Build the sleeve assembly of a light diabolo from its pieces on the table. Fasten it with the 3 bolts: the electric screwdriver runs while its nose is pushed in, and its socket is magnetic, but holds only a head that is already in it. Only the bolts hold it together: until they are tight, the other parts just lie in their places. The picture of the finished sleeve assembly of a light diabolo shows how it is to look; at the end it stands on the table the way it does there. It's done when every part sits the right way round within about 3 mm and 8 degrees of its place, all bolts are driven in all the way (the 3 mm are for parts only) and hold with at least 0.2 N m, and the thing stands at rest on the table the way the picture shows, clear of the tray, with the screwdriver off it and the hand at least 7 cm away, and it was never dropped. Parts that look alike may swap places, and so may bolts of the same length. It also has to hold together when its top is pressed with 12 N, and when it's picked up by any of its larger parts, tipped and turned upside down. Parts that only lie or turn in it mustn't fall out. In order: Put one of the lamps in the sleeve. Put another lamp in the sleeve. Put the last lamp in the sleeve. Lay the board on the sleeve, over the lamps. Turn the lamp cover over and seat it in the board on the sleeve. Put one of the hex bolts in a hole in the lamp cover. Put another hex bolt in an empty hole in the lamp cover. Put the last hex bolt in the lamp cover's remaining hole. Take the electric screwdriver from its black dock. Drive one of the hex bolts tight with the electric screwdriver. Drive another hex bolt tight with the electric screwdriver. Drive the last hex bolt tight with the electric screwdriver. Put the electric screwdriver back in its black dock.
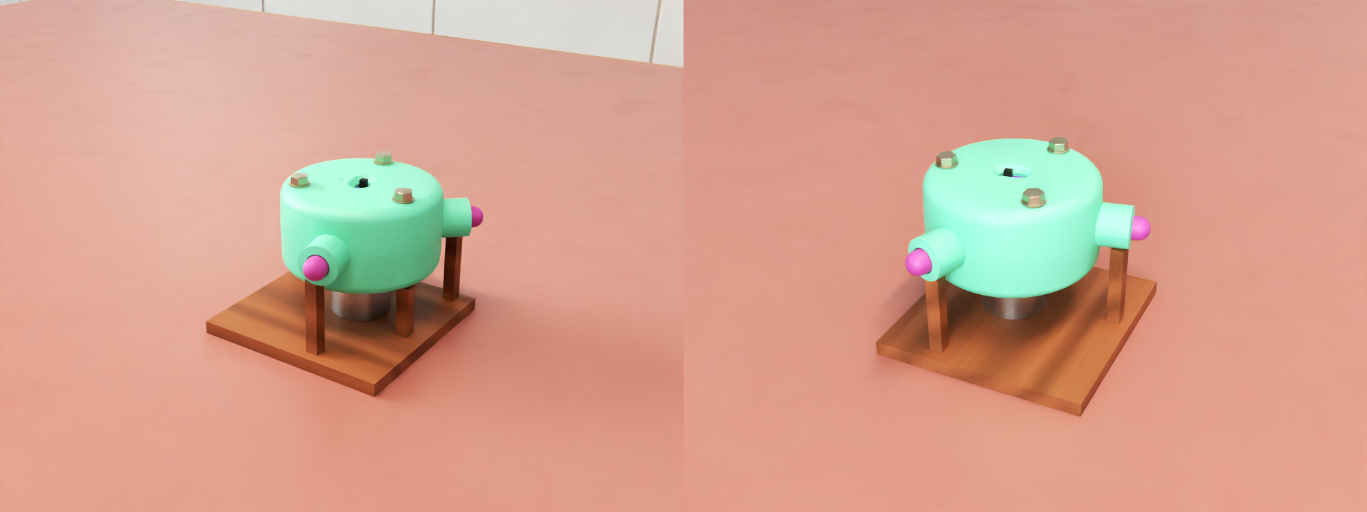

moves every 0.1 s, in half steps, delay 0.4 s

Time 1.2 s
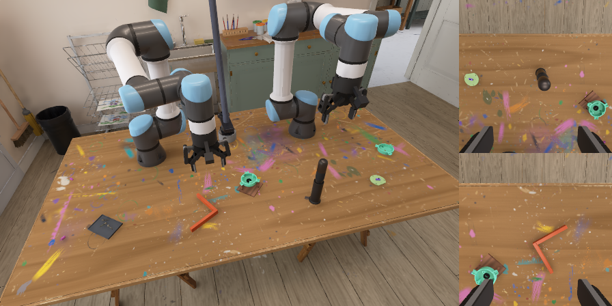C539 R475641406501600500402501479085 L582617430500600502402500479085

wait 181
R500502502500498500500 L502502500
R500504508500492500500 L508506502
R503510521500482500493 L517516504500498500500
R505524545498464500500 L533536508
R506536565498446501489 L549556510500496500500
R507542580498434501500 L563568513498494500500
R506542584498430501493 L568572515498494500497
R507544588498426501500 L573576514
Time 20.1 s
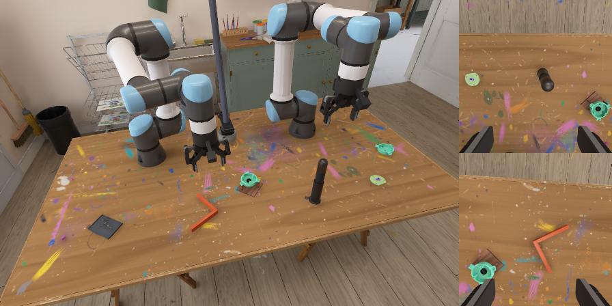C539 R475643409501600500405501469077 L584619431500600502402500478085

R507544588500426502490 L571574511498496500500
R507544590500426502500 L572574516499494498500
R506542586500428502492 L572576518499494498494
R508544586500428502500 L572576516499494498500
R511544589498426501490 L573576512
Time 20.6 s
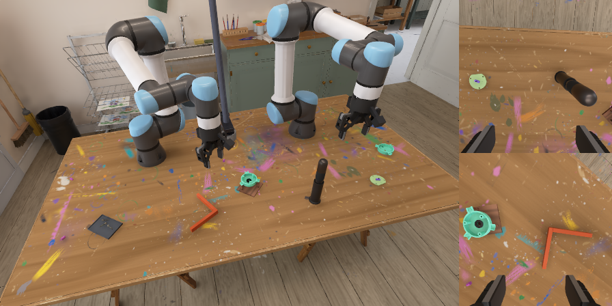C539 R477655431500600498443498418057 L602638435499600501403499474082

R509544589498426501500 L573574514499496498500
R505544590499428504492 L574574516498494500500
R504546592499428504500 L574574518498494500500
R505546590499428504496 L572572516499494498500
R505548588499428504500 L571574513500494498500
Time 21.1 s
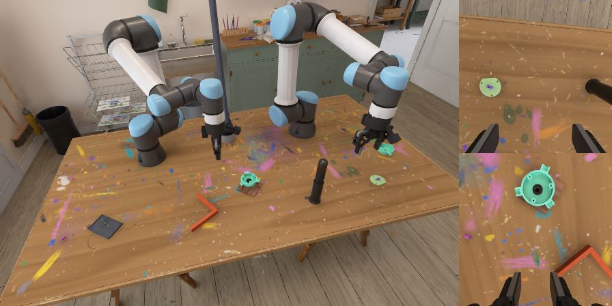C539 R479667456500600496509496401034 L621659439499600501405499470076

R508546586501428504500 L567572512500496498500
R507544588501426504500 L561566513499496498500
R504544585499428504500 L551554511499496498500
R503544581499434504500 L535536507
R504536567501446504500 L520518503498498500500
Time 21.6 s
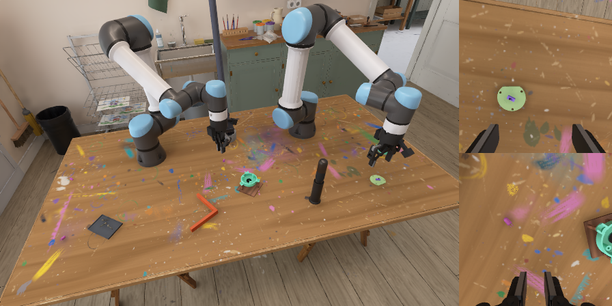C539 R480680481499600494571496429020 L641679443498600500406498465076

R502522542501466502500
R503510521502482500500 L502502500
R502504509
R500502502 L500500500
R500500500500500498500
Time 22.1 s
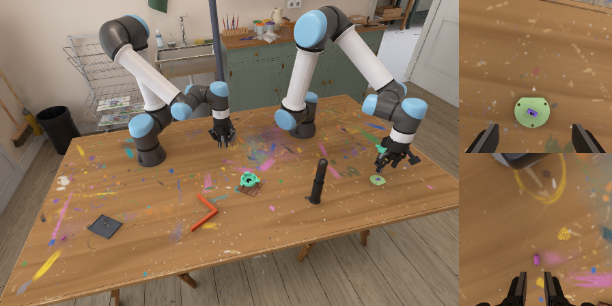C539 R481691502499600492598500481020 L651690446498600499407498462076

R500500500
hold
hold
hold
hold
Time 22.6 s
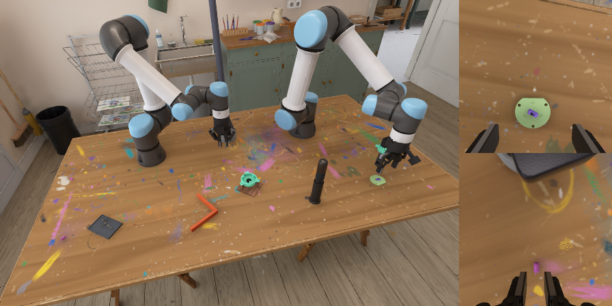C539 R481691504500600493599499487020 L651690446499600499407498462076

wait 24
R500506498
R501514496
R500534490
R501556486
R501560486
R500550490500502500500
R499534494
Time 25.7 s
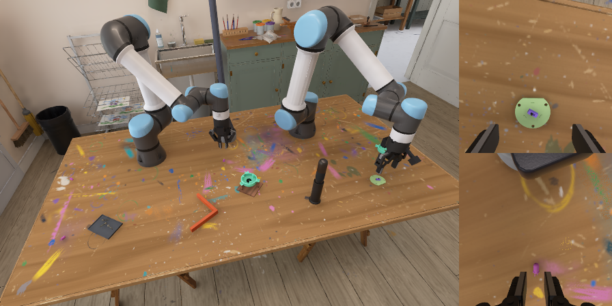C539 R481694503500600493599499487020 L651690446499600499407498462076

R499518498
hold
hold
hold
hold
